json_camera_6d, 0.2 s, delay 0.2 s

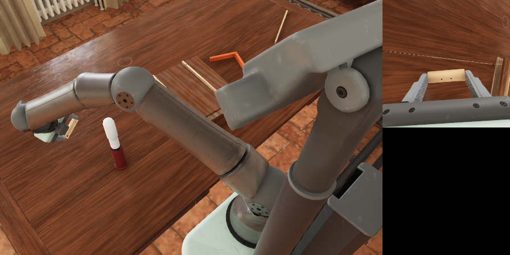R -414 0 1094, 12 12 99, 48 -87 5, 70. Base. Camera 963, 0 -63 -77
{"arm": {"position": [-0.414, 0.000, 1.094], "rotation": [-0.867, -0.473, 0.159, 0.485, -0.873, 0.047], "gripper": 0.070}, "base": [0.000, 0.000, 0.000]}

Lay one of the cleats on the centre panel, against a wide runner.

{"arm": {"position": [-0.379, -0.049, 1.132], "rotation": [-0.947, -0.199, 0.252, 0.219, -0.975, 0.049], "gripper": 0.060}, "base": [0.000, 0.000, 0.000]}
